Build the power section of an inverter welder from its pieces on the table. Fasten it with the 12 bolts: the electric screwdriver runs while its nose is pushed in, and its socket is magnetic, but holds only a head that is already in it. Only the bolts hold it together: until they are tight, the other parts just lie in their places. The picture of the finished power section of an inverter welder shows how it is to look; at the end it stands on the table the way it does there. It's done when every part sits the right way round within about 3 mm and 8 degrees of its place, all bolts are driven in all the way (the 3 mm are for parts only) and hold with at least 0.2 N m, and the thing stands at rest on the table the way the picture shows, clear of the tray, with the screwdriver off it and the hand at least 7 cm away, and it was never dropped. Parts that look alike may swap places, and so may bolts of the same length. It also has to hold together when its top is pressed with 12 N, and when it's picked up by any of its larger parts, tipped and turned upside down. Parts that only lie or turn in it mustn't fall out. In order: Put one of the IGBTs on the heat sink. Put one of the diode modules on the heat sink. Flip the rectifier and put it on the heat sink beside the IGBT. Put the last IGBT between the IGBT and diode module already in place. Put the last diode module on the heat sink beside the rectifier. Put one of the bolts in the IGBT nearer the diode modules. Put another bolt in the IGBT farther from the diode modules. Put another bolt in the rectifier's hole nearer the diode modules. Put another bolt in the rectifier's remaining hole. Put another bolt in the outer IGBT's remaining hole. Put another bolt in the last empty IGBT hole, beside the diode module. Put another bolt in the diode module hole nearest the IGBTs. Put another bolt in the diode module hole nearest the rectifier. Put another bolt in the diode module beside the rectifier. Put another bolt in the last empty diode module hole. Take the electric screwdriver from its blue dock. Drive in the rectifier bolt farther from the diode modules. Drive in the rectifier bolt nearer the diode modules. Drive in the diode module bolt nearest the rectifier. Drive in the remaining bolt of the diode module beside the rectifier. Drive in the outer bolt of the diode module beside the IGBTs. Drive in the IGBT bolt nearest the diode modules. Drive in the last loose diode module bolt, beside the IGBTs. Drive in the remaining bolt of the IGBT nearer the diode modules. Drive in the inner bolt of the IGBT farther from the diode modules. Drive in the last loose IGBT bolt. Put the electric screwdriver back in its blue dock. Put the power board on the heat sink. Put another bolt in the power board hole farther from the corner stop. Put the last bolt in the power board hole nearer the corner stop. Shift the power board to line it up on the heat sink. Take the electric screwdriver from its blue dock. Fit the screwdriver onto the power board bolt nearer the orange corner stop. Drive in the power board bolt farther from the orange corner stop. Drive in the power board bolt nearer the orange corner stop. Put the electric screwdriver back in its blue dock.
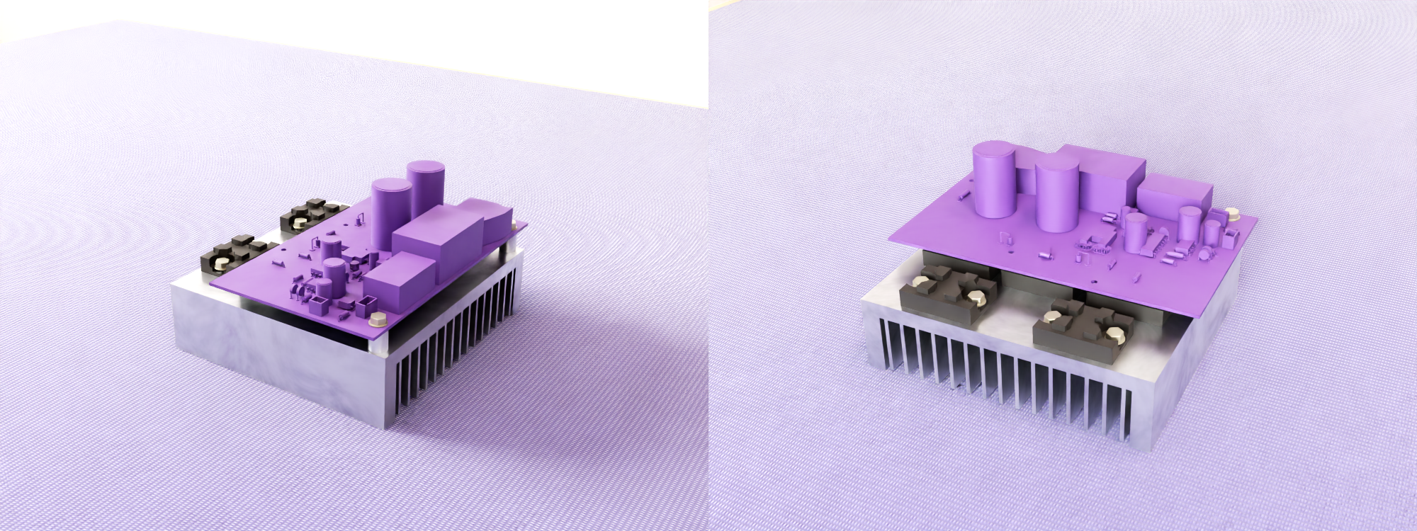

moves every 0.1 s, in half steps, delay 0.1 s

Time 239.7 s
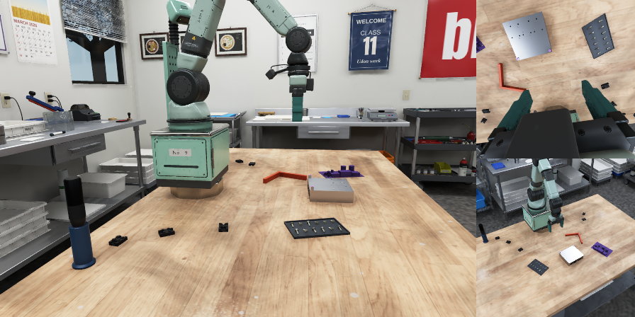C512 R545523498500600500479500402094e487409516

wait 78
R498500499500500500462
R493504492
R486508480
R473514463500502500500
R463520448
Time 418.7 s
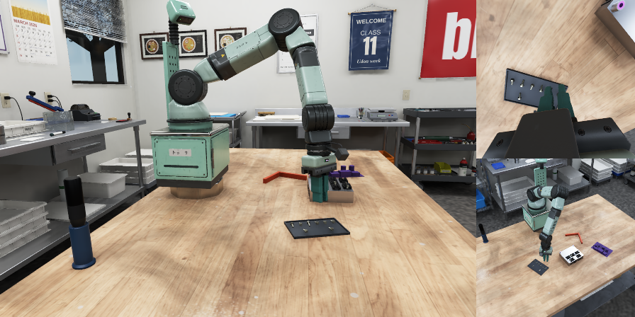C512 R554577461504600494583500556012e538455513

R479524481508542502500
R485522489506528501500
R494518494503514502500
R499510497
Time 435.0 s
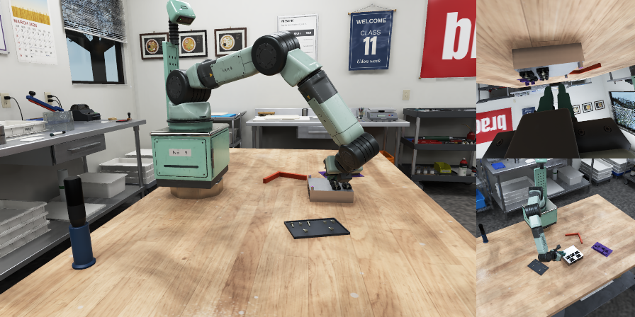C512 R572568494493554584400501491012e525476466

R474508469477430491500
R476508465478428490500
R476508465482428487500
R479510465483428486500
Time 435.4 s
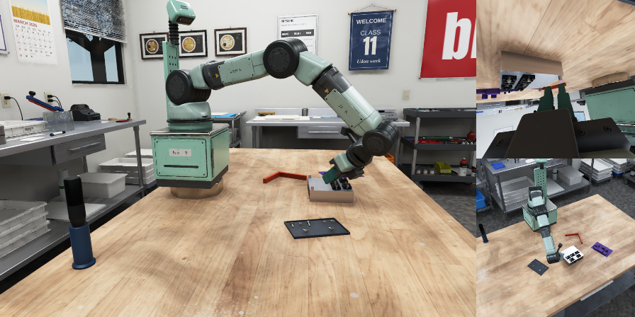C512 R567569487459567562417500445012e532478475

R482510464485428482500
R484508463486428480500
R487506462489428480500
R489508463491428479500
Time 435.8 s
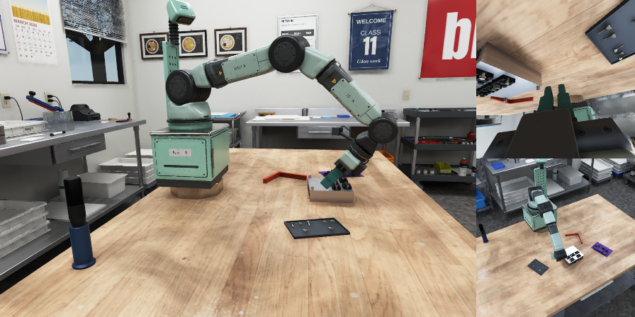C512 R563571479445578529454500411012e536473483

R491510464495428476500
R491510467498430476500
R492510470500430477500
R495510472504430477500e476452498
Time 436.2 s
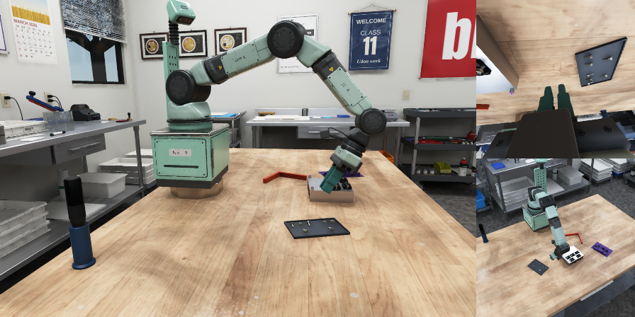C512 R561573473449586503496500400012e535463488

R495510472506430478500
R495508472508430479500
R495510472512430479500
R494510474515430481500
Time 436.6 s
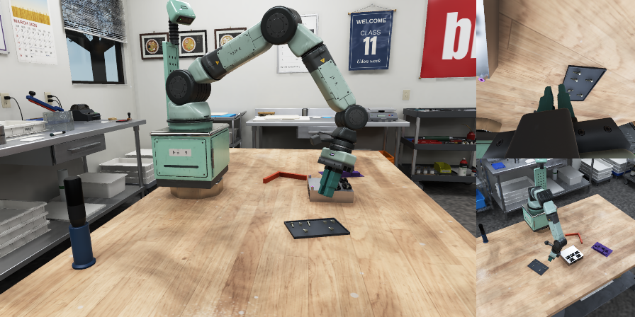C512 R560575466470594483550500413012e530454486

R493510475516430484500
R494510478518430485500
R491512479519432488500
R490514481521432491500
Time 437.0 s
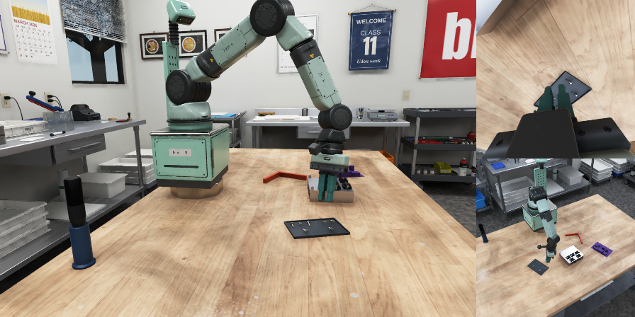C512 R559577462490598484585500448012e522450478

R491516483520436493500
R493518484516448496500
R496518491513462498500
R498518496509476501500
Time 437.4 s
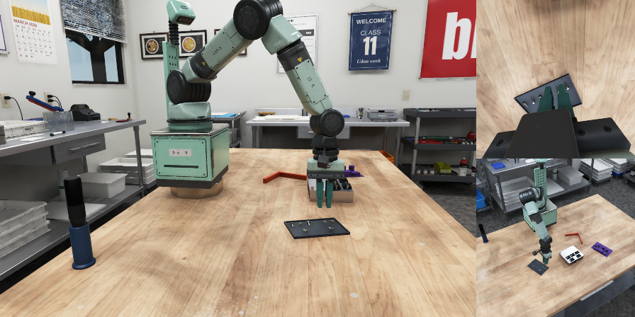C512 R557580458500600496599500490012e512454463

R498514496504488500500
R499508497
hold
hold
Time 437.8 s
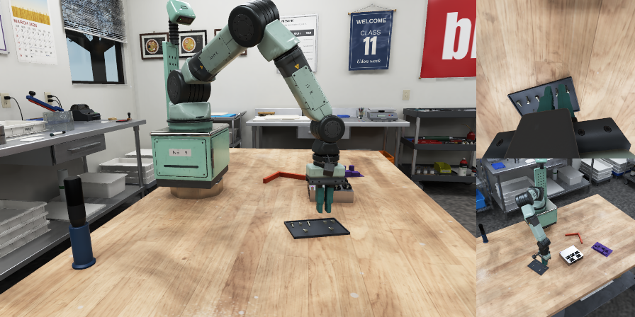C512 R556583457500600499600500501012e509458459

hold
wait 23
R500502493
R499506481
R499510469500498500500
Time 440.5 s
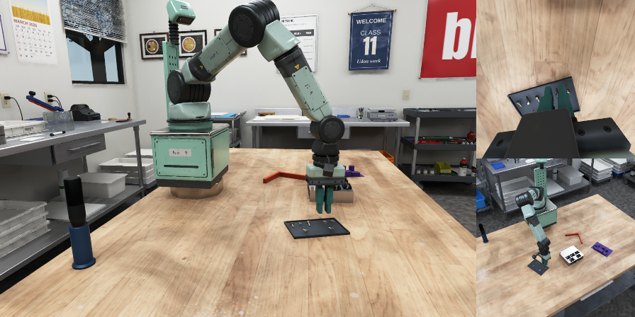C512 R556583457500600499600500501012e509458459

R500514463
R502516469
R502518480
R501516491
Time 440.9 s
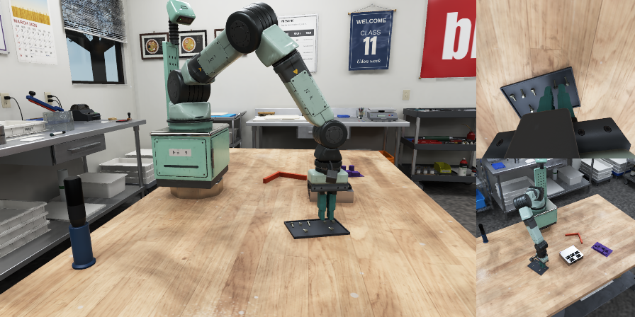C512 R556586450500600499600500502012e508462455

R500514496
R501510498
R500506500
R498504499
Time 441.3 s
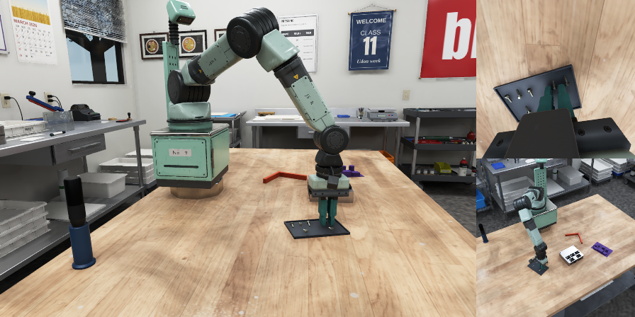C512 R557588449500600499600500502012e508464455

hold
hold
R500500500500500500488
hold
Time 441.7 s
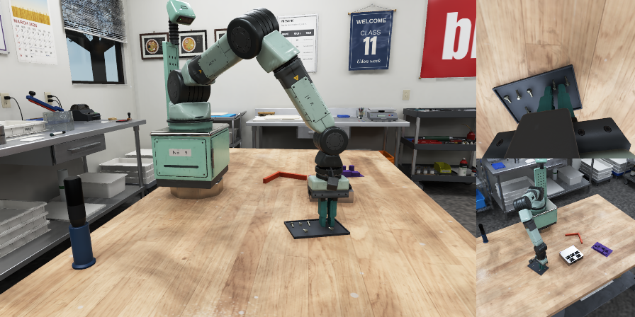C512 R557589449500600499600500502012e509465455

hold
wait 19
R500496500
R500490500
R502482501
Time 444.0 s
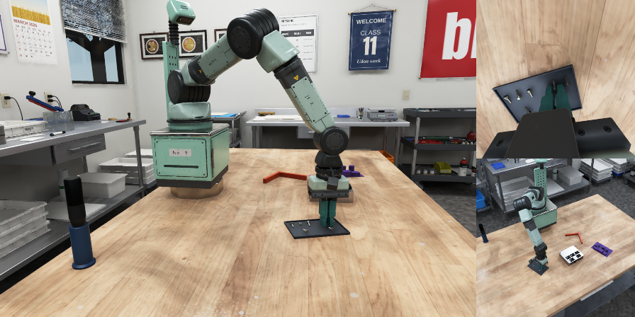C512 R557589449500600499600500502008e508465455

R502476504
R505470512494500499500
R509468524488502500500e520458537
R518468545478504501500
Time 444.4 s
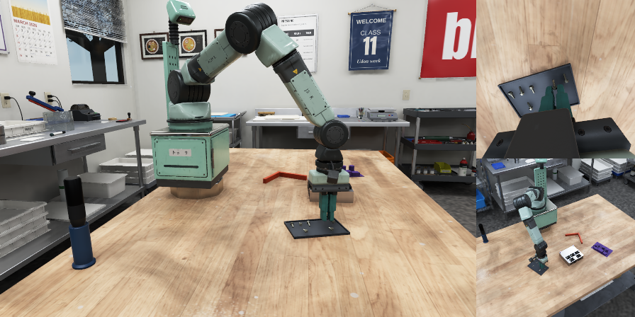C512 R557584450500600498600500502008e508460456

R526470563469506501500
R533470584462506501500
R533472591458506501500e587462668
R535474592455508502500
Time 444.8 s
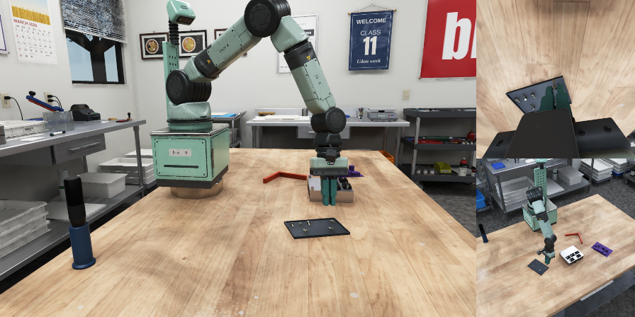C512 R561578462500598479600500498008e522450478

R538476591455508502500
R538478594456508504500
R535480594456508504500
R534480596456508504500
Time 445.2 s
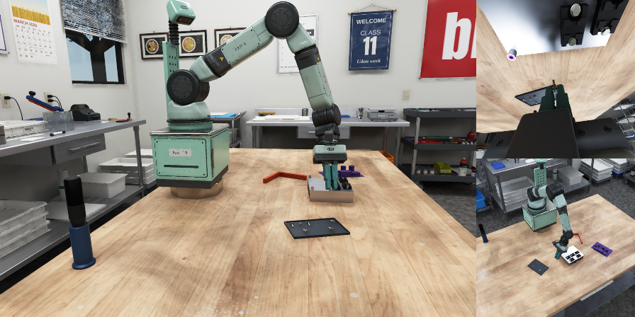C512 R568574478498589454600499494008e535449509

R534482596456508504500
R533486595458508505500
R535490592459506506500
R528498576466506506500
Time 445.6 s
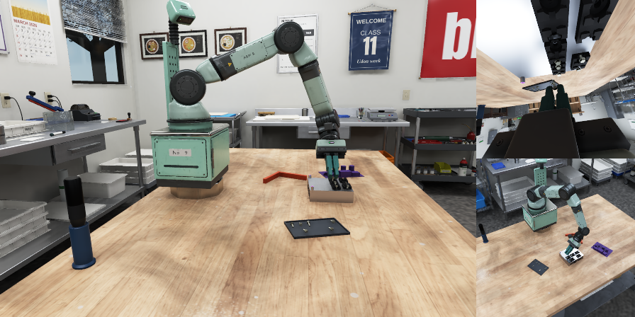C512 R576569500491568427599500487008e541459533

R520506553475504504500
R510510534485502503500
R505510515493500500500
R501508503
